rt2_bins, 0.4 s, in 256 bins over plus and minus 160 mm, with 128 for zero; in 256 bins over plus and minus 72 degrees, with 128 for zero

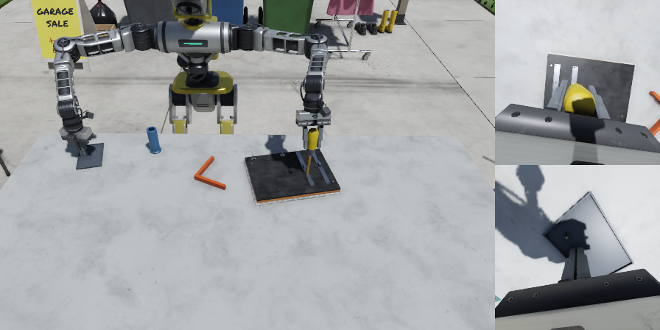R 413 -439 15, 0 0 -100, 21 98 0, 2. L 546 451 169, 37 4 -93, 9 -100 0, 37. Base. Camera 1570 227 978, -75 0 -66, -1 100 0

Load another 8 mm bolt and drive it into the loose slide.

0 128 128 128 128 128 128 255 129 128 136 128 128 128 191 128 128 128
